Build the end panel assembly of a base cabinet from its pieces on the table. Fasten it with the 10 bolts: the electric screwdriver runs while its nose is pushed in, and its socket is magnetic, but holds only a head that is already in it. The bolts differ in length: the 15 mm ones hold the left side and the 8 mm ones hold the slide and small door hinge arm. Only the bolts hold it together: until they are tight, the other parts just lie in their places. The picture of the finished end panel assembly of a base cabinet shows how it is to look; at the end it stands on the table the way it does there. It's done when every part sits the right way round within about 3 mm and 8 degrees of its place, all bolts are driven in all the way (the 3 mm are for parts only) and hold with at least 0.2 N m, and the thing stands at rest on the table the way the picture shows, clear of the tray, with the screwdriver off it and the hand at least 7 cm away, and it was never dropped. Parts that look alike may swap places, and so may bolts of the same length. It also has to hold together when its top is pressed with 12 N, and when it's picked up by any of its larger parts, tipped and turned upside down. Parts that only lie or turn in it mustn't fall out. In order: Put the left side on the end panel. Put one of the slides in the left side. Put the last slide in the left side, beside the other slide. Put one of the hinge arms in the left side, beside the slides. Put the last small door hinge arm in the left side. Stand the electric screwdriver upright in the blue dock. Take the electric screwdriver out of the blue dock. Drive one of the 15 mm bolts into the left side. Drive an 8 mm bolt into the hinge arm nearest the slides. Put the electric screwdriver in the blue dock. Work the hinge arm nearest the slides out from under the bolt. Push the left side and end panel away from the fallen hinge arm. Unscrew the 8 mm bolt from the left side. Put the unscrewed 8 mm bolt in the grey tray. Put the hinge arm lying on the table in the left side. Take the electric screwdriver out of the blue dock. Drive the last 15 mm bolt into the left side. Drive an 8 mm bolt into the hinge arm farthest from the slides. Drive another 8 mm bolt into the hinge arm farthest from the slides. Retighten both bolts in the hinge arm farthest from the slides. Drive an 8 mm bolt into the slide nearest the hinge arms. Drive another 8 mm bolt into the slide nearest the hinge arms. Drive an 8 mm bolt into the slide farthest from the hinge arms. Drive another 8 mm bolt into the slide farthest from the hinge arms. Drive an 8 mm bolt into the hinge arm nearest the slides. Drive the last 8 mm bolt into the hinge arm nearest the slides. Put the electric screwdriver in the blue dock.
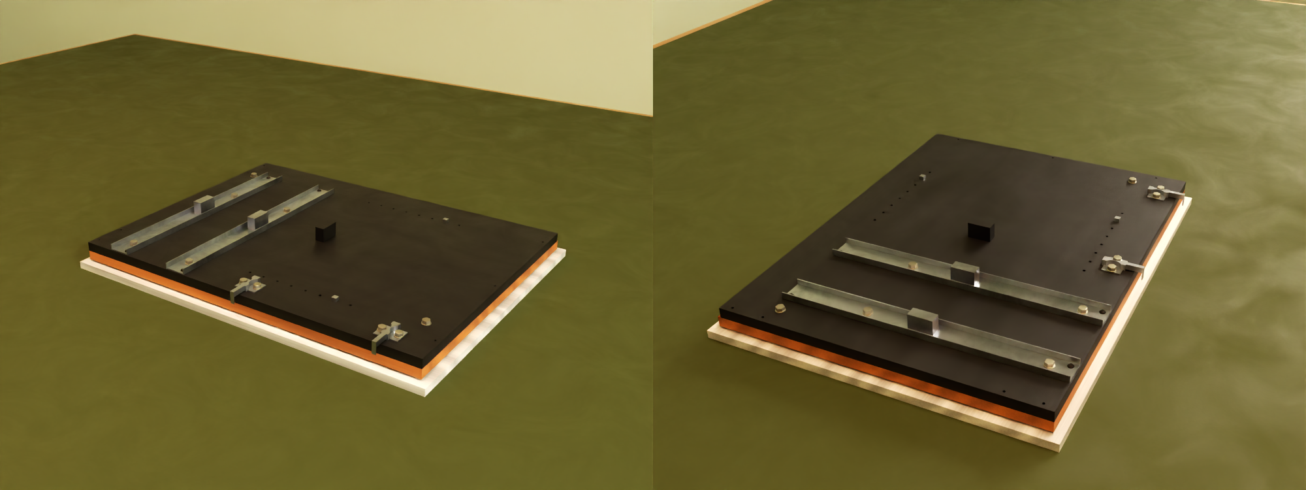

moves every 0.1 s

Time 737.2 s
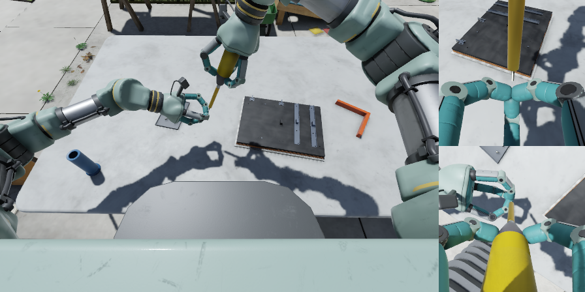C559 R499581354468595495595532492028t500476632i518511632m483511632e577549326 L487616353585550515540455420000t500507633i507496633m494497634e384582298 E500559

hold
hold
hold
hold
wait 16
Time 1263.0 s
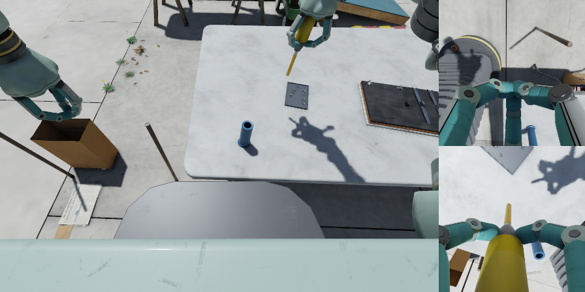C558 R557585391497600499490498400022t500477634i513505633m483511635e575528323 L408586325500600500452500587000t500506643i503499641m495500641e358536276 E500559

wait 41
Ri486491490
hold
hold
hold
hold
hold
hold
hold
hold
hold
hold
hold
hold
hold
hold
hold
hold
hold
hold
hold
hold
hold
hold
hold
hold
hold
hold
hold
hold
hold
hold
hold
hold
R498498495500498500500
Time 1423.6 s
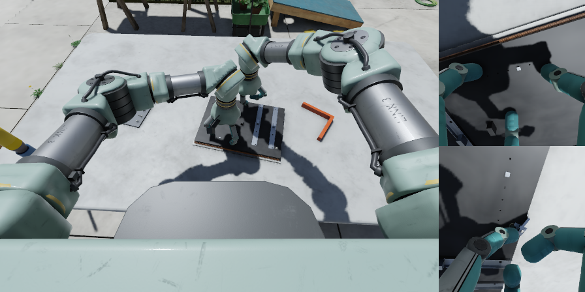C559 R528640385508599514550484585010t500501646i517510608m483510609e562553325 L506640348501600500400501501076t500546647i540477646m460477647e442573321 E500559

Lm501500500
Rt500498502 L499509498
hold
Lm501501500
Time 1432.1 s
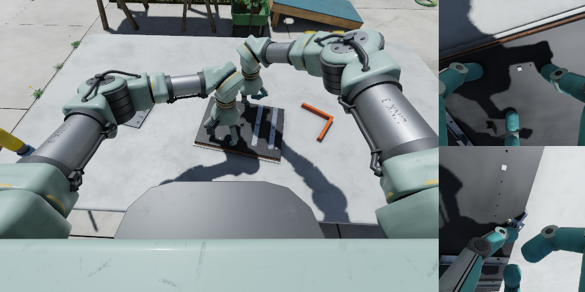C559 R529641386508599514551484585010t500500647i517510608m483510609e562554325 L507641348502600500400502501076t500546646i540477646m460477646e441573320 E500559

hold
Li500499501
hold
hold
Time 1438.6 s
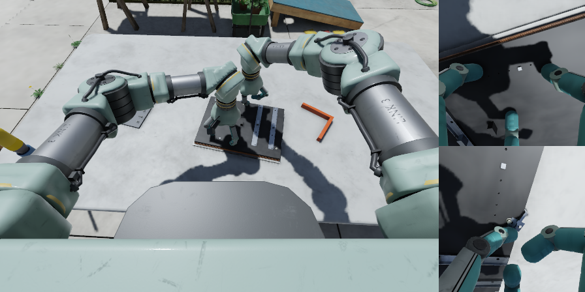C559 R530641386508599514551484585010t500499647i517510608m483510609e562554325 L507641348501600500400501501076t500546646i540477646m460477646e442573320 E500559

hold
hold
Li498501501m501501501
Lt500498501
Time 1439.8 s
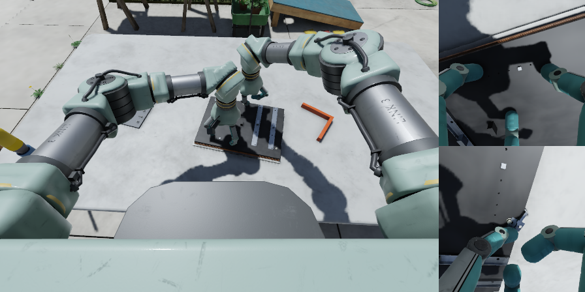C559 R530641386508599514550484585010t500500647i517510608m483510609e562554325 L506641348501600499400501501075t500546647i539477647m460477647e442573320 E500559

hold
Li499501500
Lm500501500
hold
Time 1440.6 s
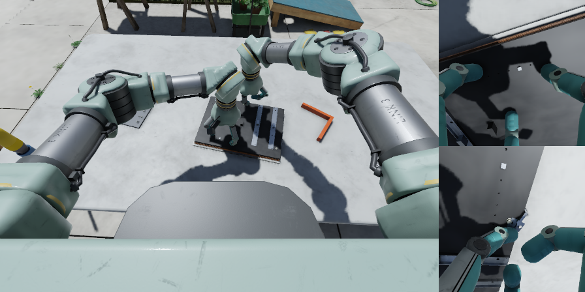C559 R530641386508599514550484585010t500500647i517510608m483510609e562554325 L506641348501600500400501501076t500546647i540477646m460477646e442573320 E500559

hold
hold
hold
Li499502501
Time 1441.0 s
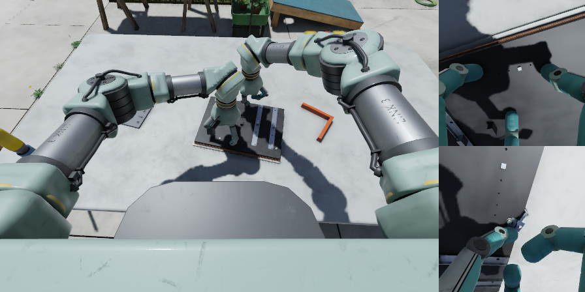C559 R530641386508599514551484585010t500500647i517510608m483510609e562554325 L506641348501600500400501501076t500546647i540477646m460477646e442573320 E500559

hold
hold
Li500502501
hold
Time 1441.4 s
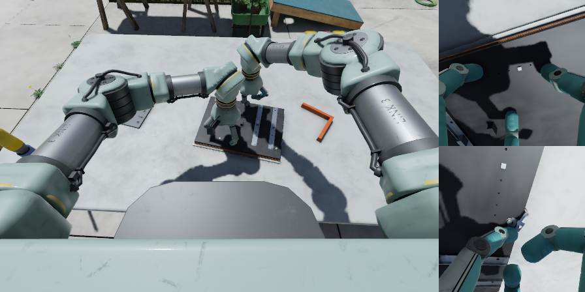C559 R530641386508599514550484585010t500500647i517510608m483510609e562554325 L506641348501600499400501501076t500546647i540477646m460477646e442573320 E500559

hold
hold
hold
Lm500501501
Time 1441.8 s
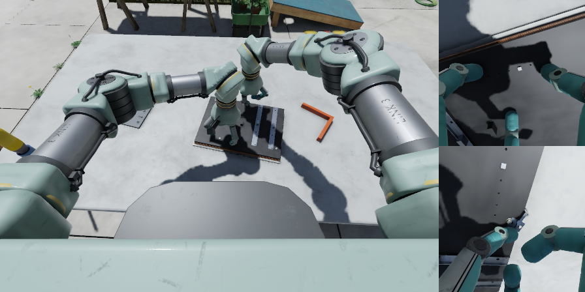C559 R530641386508599514551484585010t500500647i517510608m483510609e562554325 L506641348501600499400501501076t500546647i540477646m460477646e442573320 E500559

hold
hold
hold
hold
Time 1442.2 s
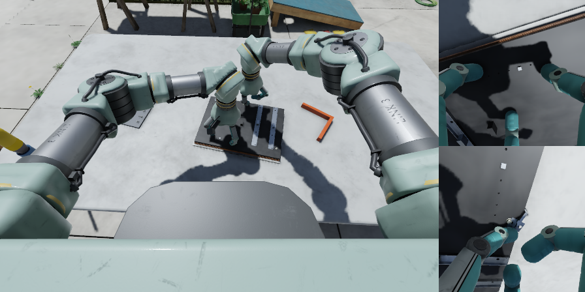C559 R530641386508599514551484585010t500500647i517510608m483510609e562554325 L507641348501600500400501501076t500546647i540477647m460477647e442573320 E500559

Rt500502500
hold
hold
Lm499501500
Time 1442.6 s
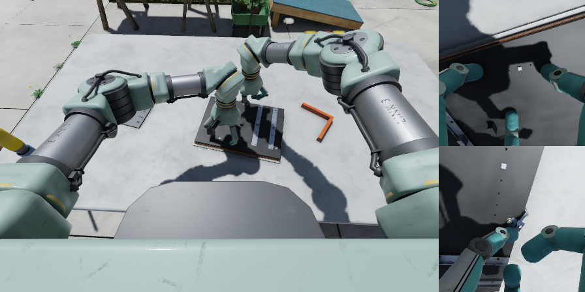C559 R530641386508599514551484585010t500501647i517510608m483510609e562554325 L507641348501600500400501501076t500546647i540477647m460477647e442573320 E500559

Rt500501499
hold
hold
hold
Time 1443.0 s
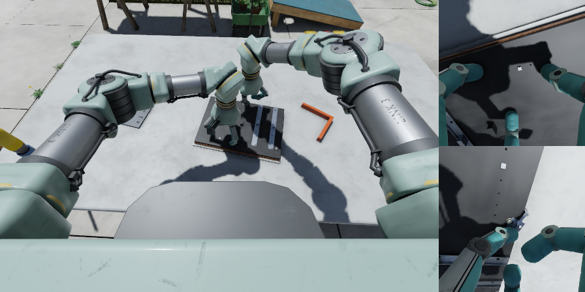C559 R530641386508599514551484585010t500500647i517510608m483510609e562554325 L506641348501600499400501501076t500546647i540477646m460477646e442573320 E500559

Rt500501499
Li501502502
Lm499501501
Rt500501499
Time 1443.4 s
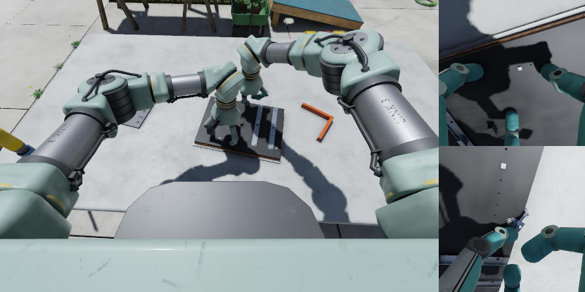C559 R530641386508599514550484585010t500500647i517510608m483510609e562554325 L507641348501600499400501501075t500546647i539477647m460477647e442573320 E500559

Li501501501m499501501
hold
Lt500498499
hold
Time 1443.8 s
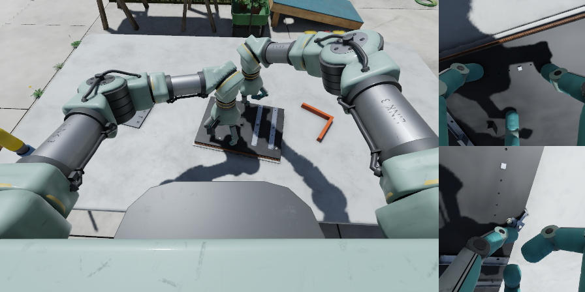C559 R530641386508599514550484585010t500500647i517510608m483510609e562554325 L507641348502600499400502501075t500546646i540477647m460477647e441573320 E500559

hold
Lt500499500
hold
Li501500500m499500500
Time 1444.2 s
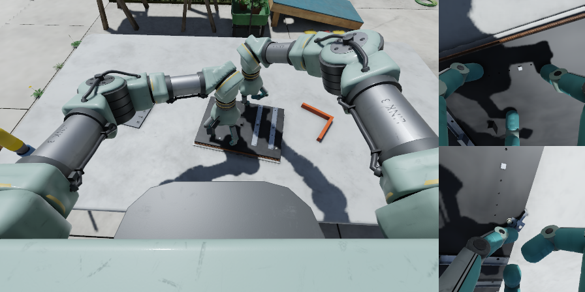C559 R530641386508599514550484585010t500500646i517510608m483510609e562554325 L507641348502600500400502501075t500545646i540478647m460478647e441573320 E500559

Lt500500501
hold
hold
Lt500501501
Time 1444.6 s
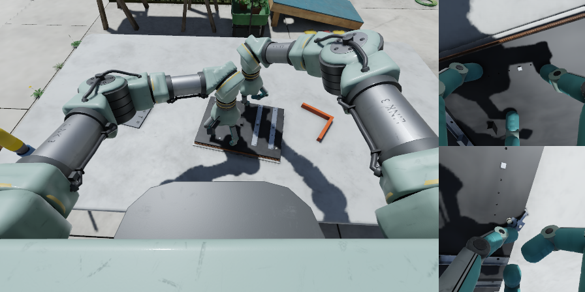C559 R530641386508599514550484585010t500500646i517510608m483510609e562554324 L507641348501600500400501501075t500545646i540477646m460477646e442573320 E500559

Rt500501500
hold
Lm500500501
Lt500502501
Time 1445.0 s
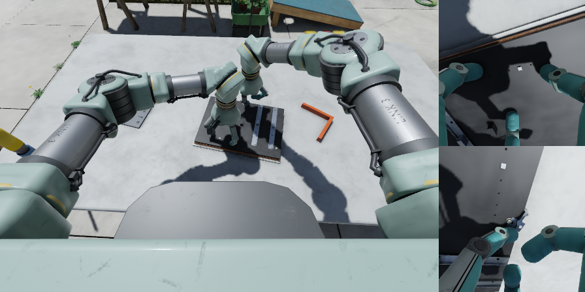C559 R530641386508599514550484585010t500500647i517510608m483510609e562554325 L507641348501600500400501501075t500545646i540477646m460477646e442573320 E500559

Li500500501m500499501
hold
hold
Lt500503501
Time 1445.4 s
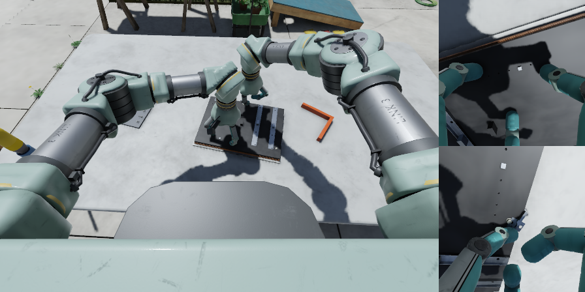C559 R530641386508599514551484585010t500500647i517510608m483510609e562554325 L507641348501600500400501501075t500545647i540477646m460477647e442573320 E500559

hold
Lm501499500
hold
Lt500504500
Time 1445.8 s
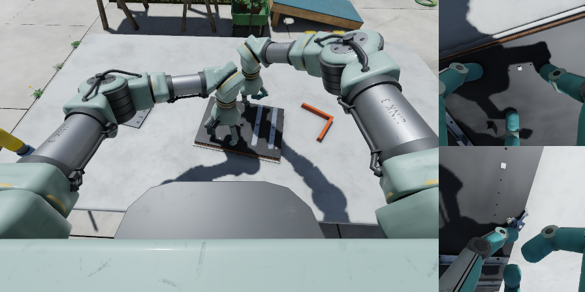C559 R530641386508599514551484585010t500500647i517510608m483510609e562554325 L506641348501600500400501501075t500545647i540477646m460477647e442573320 E500559

hold
hold
Li499499501
Rt500500499 Lt500503501
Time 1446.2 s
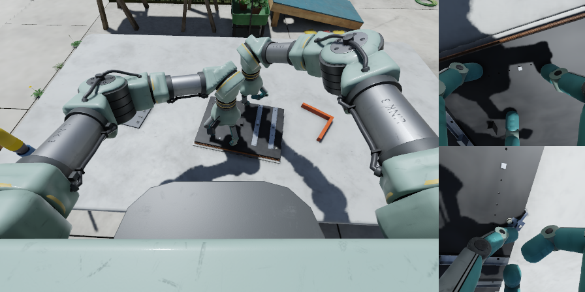C559 R530641386508599514550484585010t500500647i517510608m483510609e562554324 L507641348501600499400501501076t500546646i540477646m460477646e442573320 E500559

hold
hold
hold
Rt500501500
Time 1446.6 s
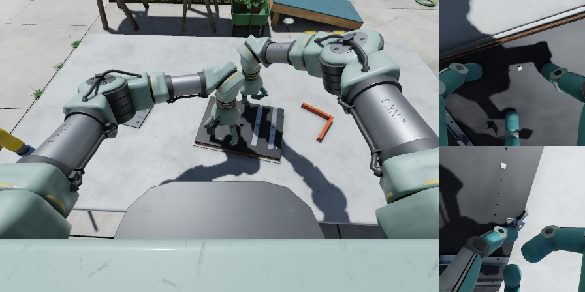C559 R530641386508599514551484585010t500499646i517510608m483510609e562554325 L507641348501600499400501501077t500547647i540477647m460477646e442573320 E500559

hold
hold
Lt500502500
hold
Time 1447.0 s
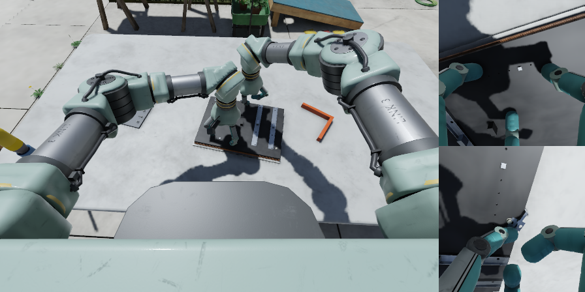C559 R530641386508599514551484585010t500500647i517510608m483510609e562554325 L507641348501600499400501501077t500547647i540477647m460477646e442573320 E500559

hold
Lt500501501m502499501
hold
hold
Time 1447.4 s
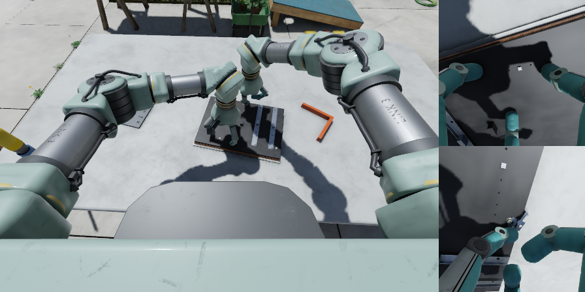C559 R530641386508599514551484585010t500500646i517510608m483510609e562554325 L506641348501600500400501501077t500546647i540477647m460477647e442573320 E500559

Li498500501
hold
Rt500500501 Lt500501500
hold
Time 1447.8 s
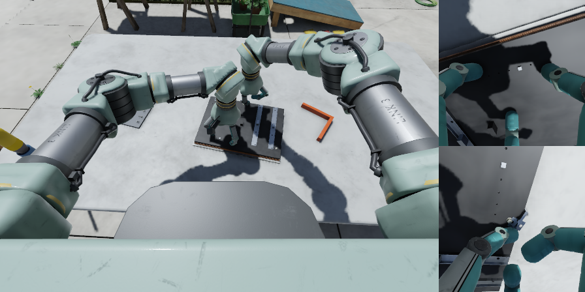C559 R530641386508599514551484585010t500501647i517510608m483510609e562554325 L507641348501600500400501501077t500547647i540477647m460477647e442573321 E500559

hold
Rt500499500
hold
hold
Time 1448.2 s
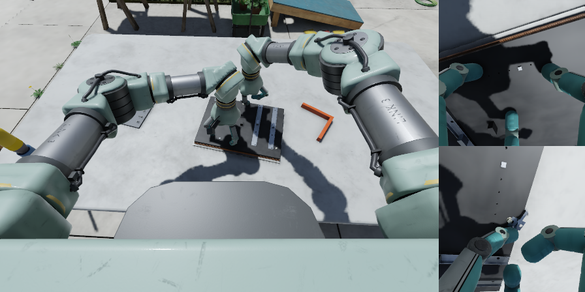C559 R530641386508599514551484585010t500500647i517510608m483510609e562554325 L507641348501600500400501501077t500547647i540477647m460477647e441573320 E500559

Lt500499500
Rt500499500 Lm501500500
Li498500500
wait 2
R499499499 L498509497
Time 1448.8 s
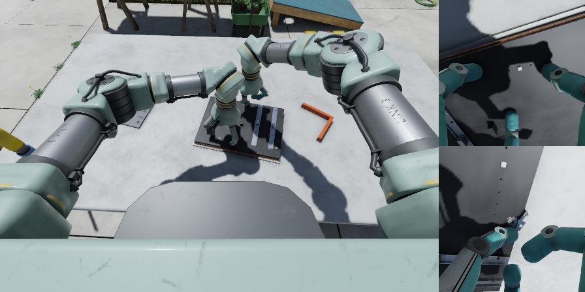C559 R530641386508599514551484585010t500500646i517510608m483510609e562554325 L506641348501600500400501501077t500547646i540477646m460477646e441573320 E500559

Rt500499501 Lm502500500
hold
Li498501501
Li499501501m501500501
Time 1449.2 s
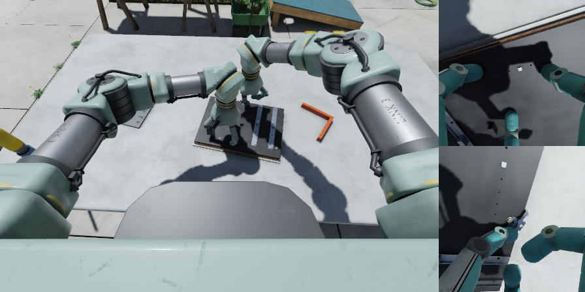C559 R530641386508599514551484585010t500500647i517510608m483510609e562554325 L506641348501600500400501501076t500546646i539476646m460477646e441573320 E500559

hold
Li500501501
Lt500499501
hold
Lm500501500
hold
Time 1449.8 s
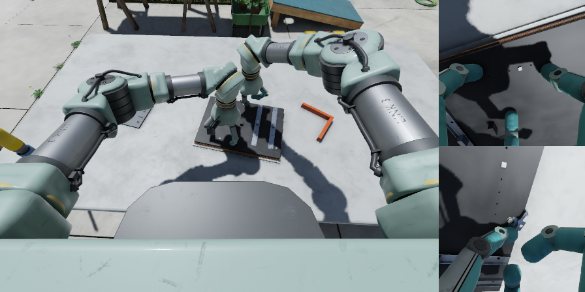C559 R530641386508599514550484585010t500500647i517510608m483510609e562554325 L506641348501600500400501501076t500546647i539477646m461477647e442573321 E500559

Li500501501
Lt500498500
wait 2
Rt500501500 Li501501501
Lm500501501
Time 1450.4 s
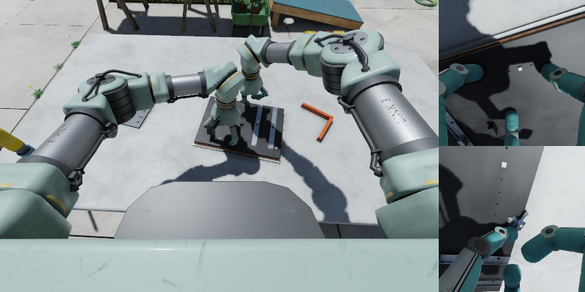C559 R530641386508599514550484585010t500500647i517510608m483510609e562554325 L506641348501600499400501501076t500546647i539477646m460477646e442573320 E500559

Li501502501
hold
Rt500500499
Lm499501501
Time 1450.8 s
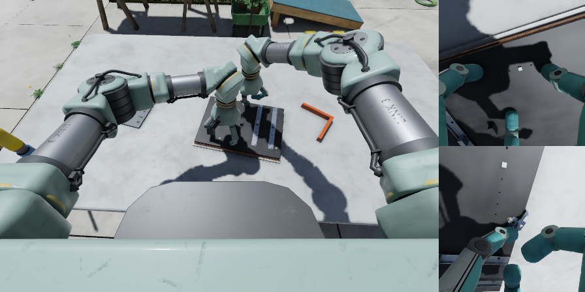C559 R530641386508599514551484585010t500500647i517510608m483510609e562554325 L506641348501600500400501501076t500546647i539477647m461477647e442573320 E500559

hold
hold
Li502502501
Lt500497500m499501500
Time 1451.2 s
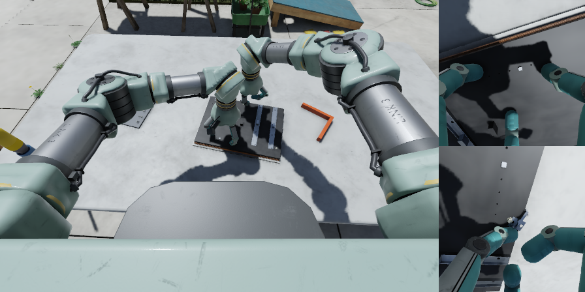C559 R530641386508599514551484585010t500500646i517510608m483510609e562554325 L507641348501600500400501501076t500547647i539477647m461477647e441573320 E500559

hold
hold
hold
Rt500501500
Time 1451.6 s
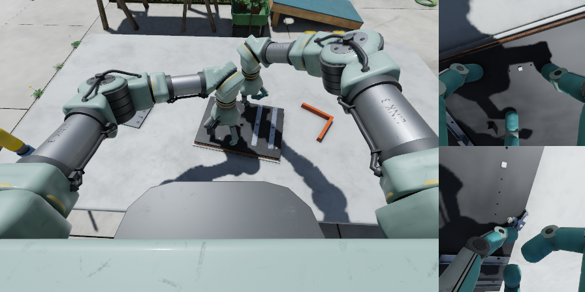C559 R530641386508599514551484585010t500500646i517510608m483510609e562554325 L506641348501600500400501501076t500547647i539477647m460477646e442573320 E500559

hold
hold
Li503502501m498501501
hold
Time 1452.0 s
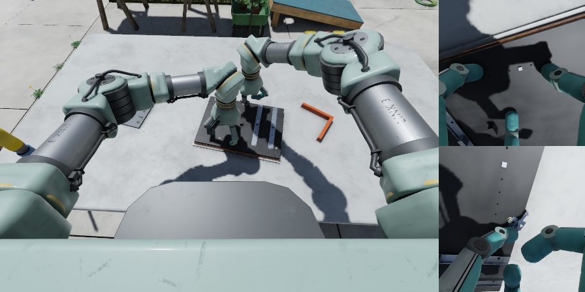C559 R530641386508599514550484585010t500500647i517510608m483510609e562554325 L506641348501600500400501501076t500547647i539477647m460477646e442573320 E500559

Lt500496500
hold
hold
hold
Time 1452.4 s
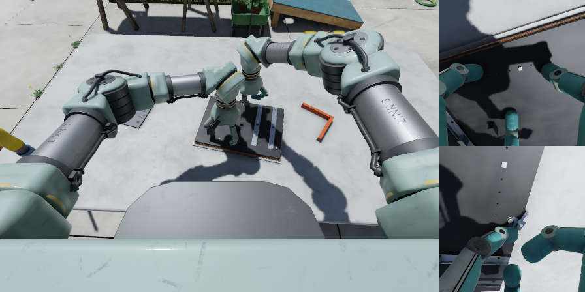C559 R530641386508599514551484585010t500500647i517510608m483510609e562554325 L506641348501600500400501501076t500547647i539477647m461477647e441573320 E500559

hold
hold
Lm498501500
hold
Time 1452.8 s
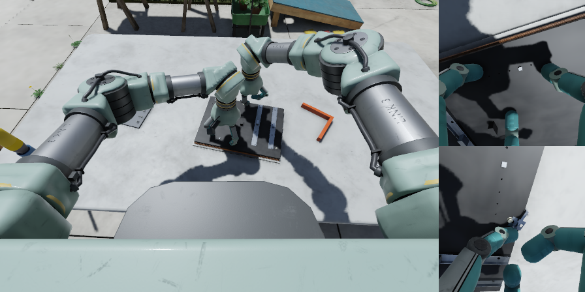C559 R530641386508599514551484585010t500500647i517510608m483510609e562554325 L506641348501600500400501501076t500546647i539477647m460477647e441573320 E500559

Lt500496499i504502501
hold
hold
hold
Lm498500501
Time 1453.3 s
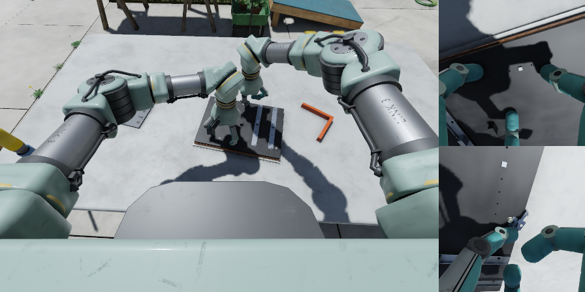C559 R530641386508599514551484585010t500500647i517510608m483510609e562554325 L506641348501600499400501501075t500545646i539477646m460477646e441573320 E500559

Lt500497501
Lm497500501
hold
Lt500498501i504502501
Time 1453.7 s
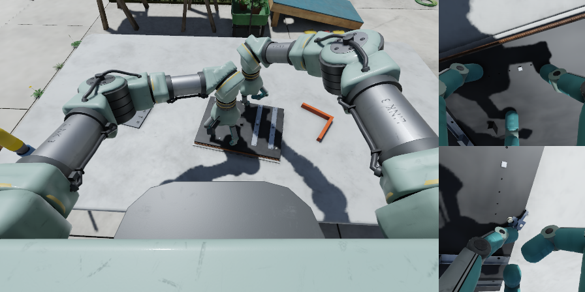C559 R530641386508599514551484585010t500500647i517510608m483510609e562554325 L506641348501600500400501501075t500545646i540477647m460477647e442573321 E500559

hold
hold
Lt500499500
hold
